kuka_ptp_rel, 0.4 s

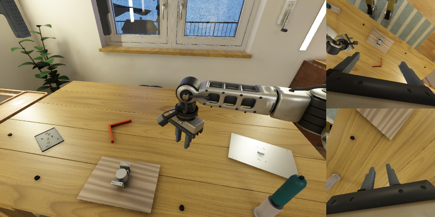R joints 82 36 -88 97 -96 88 -62, 458 -139 164, 0 0 -100, 85 53 0, 30. L joints 132 22 -89 75 -54 115 -117, 393 93 533, 0 -1 -100, -1 100 -1, 110. Torso joints 424. Base. Head -9 35. Camera 127 -14 554, 81 -13 -57, -16 -99 0

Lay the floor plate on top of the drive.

R: PTP_REL {A1 -2.08, A2 12.78, A3 0.97, A4 0.51, A5 -0.02, A6 -1.72, A7 3.13}
